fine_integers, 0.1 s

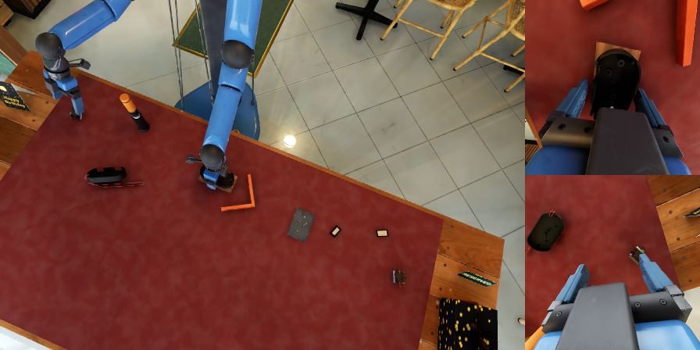R 506 -312 178, 36 -8 -93, -21 -98 0, 94. L 511 261 42, 0 0 -100, 100 1 0, 86. Base. Camera 801 484 1154, -31 -5 -95, -37 93 7
50624,-31216,17843,30293,-3140,5802,9400,51137,26128,4172,22136,22270,-46,8614,0,0,0

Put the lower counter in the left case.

50623,-31208,17841,30292,-3140,5800,9400,51161,26133,4233,22135,22269,-46,8614,2,1,0
